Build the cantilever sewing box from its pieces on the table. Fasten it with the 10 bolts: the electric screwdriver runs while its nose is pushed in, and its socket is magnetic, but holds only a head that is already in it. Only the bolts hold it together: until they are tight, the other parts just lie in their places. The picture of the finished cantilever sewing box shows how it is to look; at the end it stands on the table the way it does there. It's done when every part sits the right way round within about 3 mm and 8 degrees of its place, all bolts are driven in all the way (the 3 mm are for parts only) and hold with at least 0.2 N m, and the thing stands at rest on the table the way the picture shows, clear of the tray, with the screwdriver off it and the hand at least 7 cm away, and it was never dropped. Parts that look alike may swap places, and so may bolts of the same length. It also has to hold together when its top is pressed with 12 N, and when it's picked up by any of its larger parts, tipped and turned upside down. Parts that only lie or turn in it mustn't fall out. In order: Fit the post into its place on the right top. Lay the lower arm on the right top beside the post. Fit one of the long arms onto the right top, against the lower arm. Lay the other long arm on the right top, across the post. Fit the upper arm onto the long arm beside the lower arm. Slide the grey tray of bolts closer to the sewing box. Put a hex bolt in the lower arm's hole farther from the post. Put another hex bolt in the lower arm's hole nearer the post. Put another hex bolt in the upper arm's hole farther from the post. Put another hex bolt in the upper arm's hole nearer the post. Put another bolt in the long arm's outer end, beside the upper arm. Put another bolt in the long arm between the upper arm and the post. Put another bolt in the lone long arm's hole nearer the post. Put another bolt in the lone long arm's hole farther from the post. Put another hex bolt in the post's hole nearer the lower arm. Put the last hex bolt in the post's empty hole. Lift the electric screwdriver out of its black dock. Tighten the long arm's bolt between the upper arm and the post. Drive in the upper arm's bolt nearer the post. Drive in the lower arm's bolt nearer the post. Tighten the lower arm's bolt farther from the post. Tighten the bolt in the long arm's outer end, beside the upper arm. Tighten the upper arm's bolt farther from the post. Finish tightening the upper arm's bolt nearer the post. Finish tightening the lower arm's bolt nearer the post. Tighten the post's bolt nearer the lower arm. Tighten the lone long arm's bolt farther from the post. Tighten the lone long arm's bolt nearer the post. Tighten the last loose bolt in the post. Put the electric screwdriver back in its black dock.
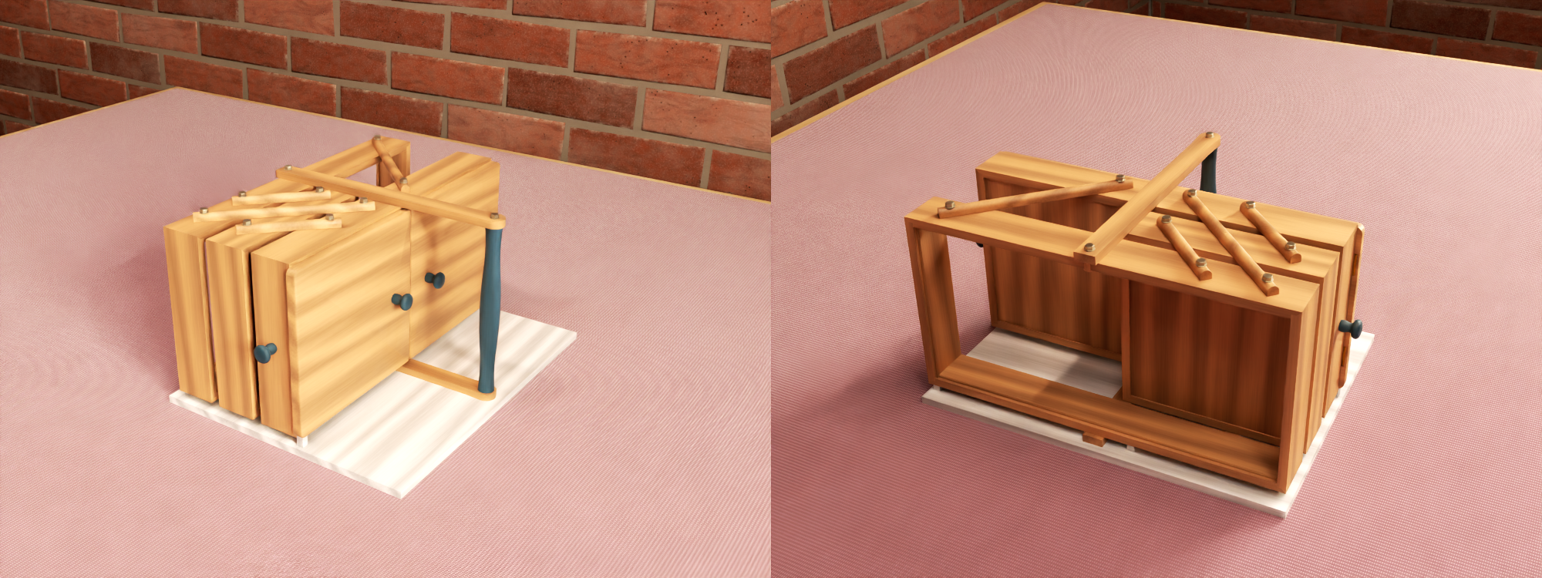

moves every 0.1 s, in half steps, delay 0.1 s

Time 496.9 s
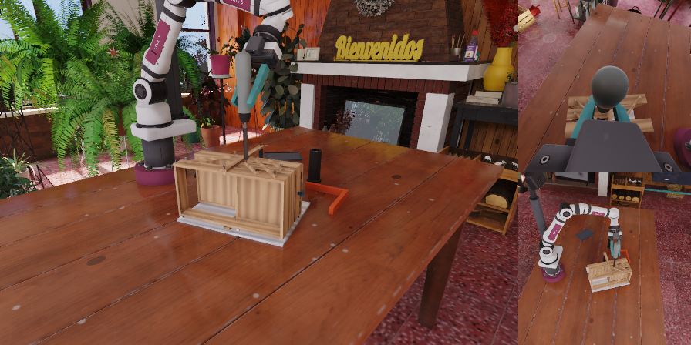C521 R492525418467577445414500552029

R502502501
R503502499
hold
hold
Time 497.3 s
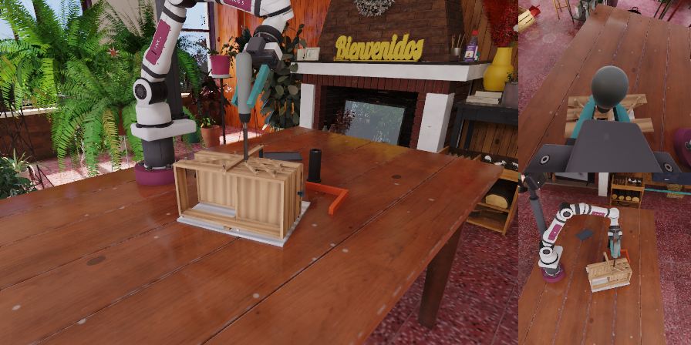C521 R492525418467577445414500552029

hold
hold
hold
R500502500
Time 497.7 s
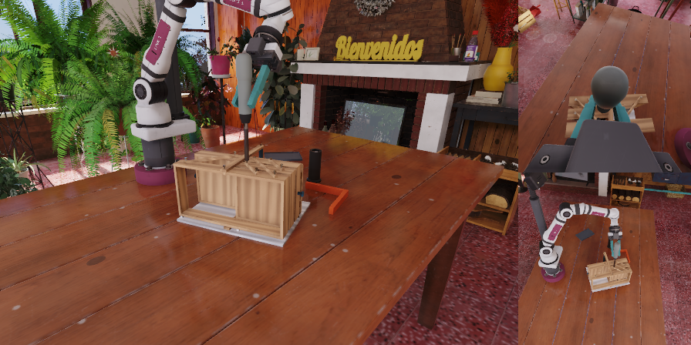C521 R492526418468577445414501552029

R500508500
R500512500
hold
R500504500
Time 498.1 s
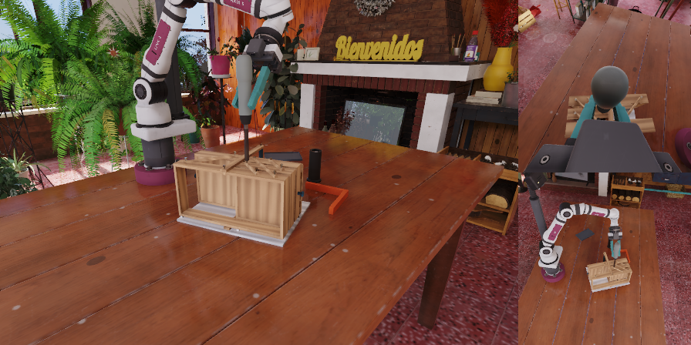C521 R492526418468577445414501551029

R500504500
R500506500
R500508500
hold
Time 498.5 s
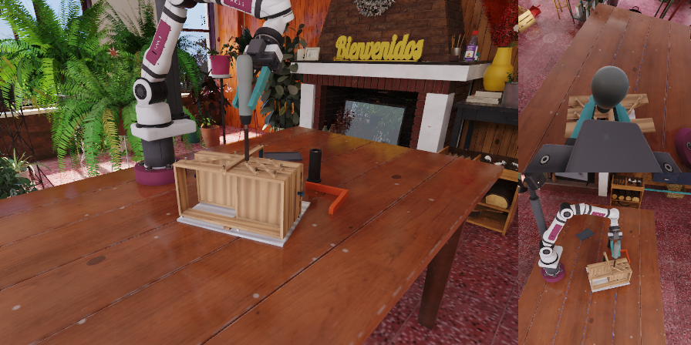C521 R492526418468577445414501551029

hold
hold
hold
R500508500
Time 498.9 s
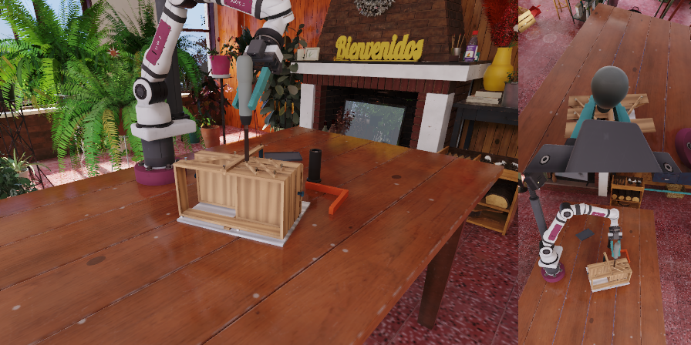C521 R492527418467577445414501551029

hold
hold
hold
R498508499
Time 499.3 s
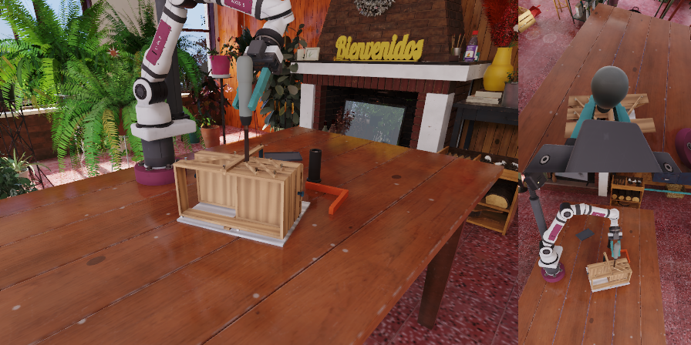C521 R492527418467577445414501551029

hold
hold
hold
R500508500
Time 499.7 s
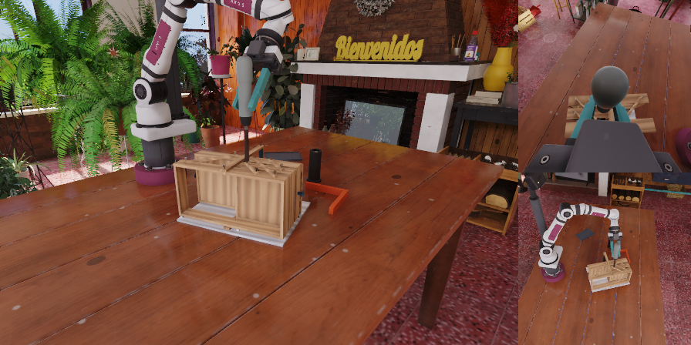C521 R492527418468577445414501551029

hold
hold
hold
hold
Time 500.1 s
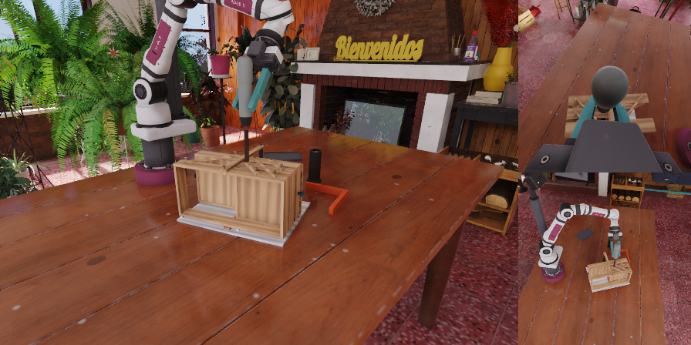C521 R492527418467577445414501551029

hold
hold
hold
hold
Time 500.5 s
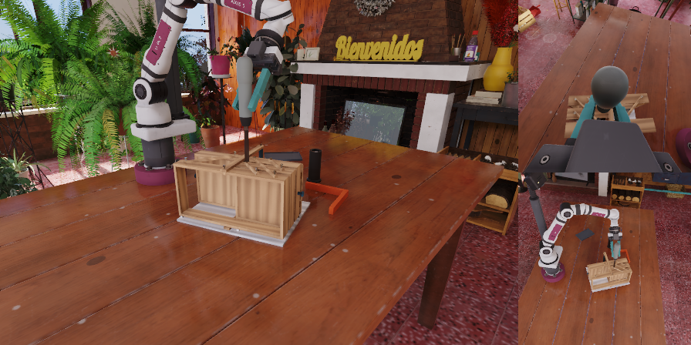C521 R492527418468577445414501551029

hold
hold
hold
R501502498
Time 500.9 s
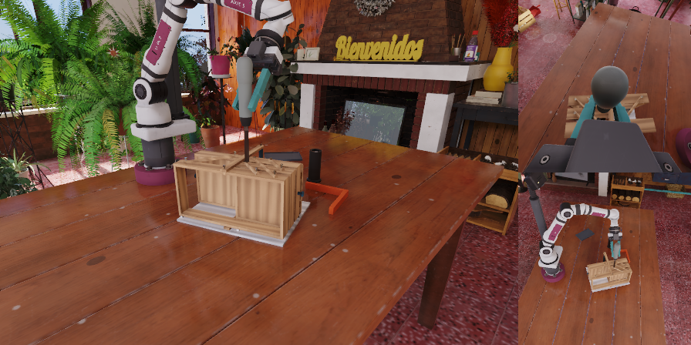C521 R492527418468577445414501551029

R501478498
R502458497
R506460481
R515478462
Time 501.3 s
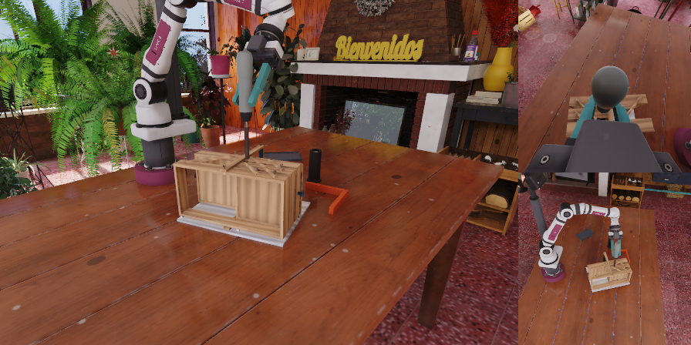C521 R492523418468577445414501552029

R520494449
R522498446
R518500453
R512500467
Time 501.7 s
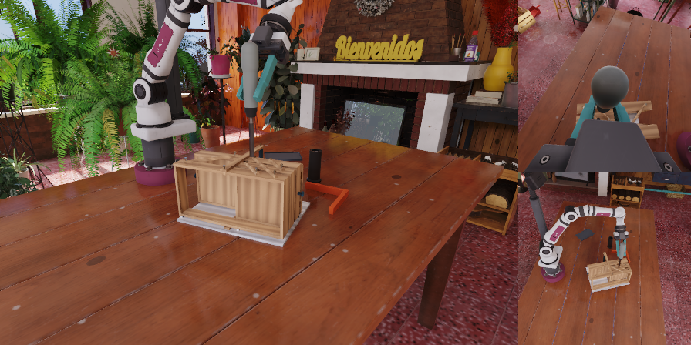C521 R496521408467577446415500552029

R507498483
hold
hold
hold
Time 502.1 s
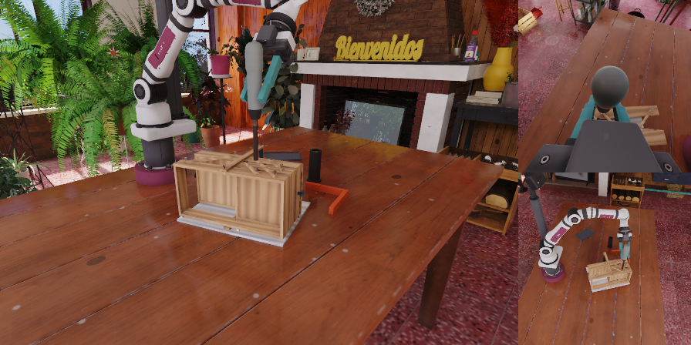C521 R498521404468577445414501552029

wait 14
R500502500
R502510501
R503516502
R503516502
